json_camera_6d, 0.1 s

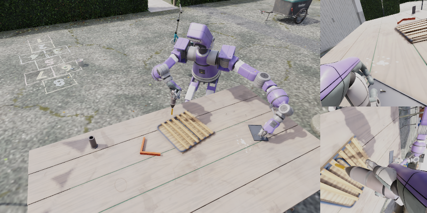R 92 -33 1343, -8 98 -19, 92 15 37, 0, tips 70 93 79, 21 38 85, 5 39 74, -12 43 47. L 677 183 1367, -23 60 77, 64 -50 58, 4, tips 17 -33 106, 18 -61 108, 6 -43 74, -10 -40 66. Base. Camera 1063, -1 -76 -64
{"right": {"position": [0.092, -0.033, 1.343], "rotation": [-0.392, 0.141, 0.909, 0.916, 0.150, 0.372], "gripper": 0.000, "thumb": [0.070, 0.093, 0.079], "index": [0.021, 0.038, 0.085], "middle": [0.005, 0.039, 0.074], "ring": [-0.012, 0.043, 0.047]}, "left": {"position": [0.677, 0.183, 1.367], "rotation": [-0.730, -0.627, 0.273, 0.645, -0.499, 0.579], "gripper": 0.004, "thumb": [0.017, -0.033, 0.106], "index": [0.018, -0.061, 0.108], "middle": [0.006, -0.043, 0.074], "ring": [-0.010, -0.040, 0.066]}, "base": [0.000, 0.000, 0.000]}

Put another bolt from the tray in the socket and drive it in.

{"right": {"position": [0.093, -0.034, 1.343], "rotation": [-0.392, 0.136, 0.910, 0.916, 0.148, 0.373], "gripper": 0.000, "thumb": [0.065, 0.095, 0.081], "index": [0.021, 0.037, 0.079], "middle": [0.005, 0.039, 0.067], "ring": [-0.013, 0.045, 0.046]}, "left": {"position": [0.678, 0.188, 1.369], "rotation": [-0.744, -0.613, 0.265, 0.629, -0.509, 0.588], "gripper": 0.004, "thumb": [0.017, -0.033, 0.106], "index": [0.018, -0.061, 0.108], "middle": [0.006, -0.044, 0.073], "ring": [-0.010, -0.040, 0.066]}, "base": [0.000, 0.000, 0.000]}
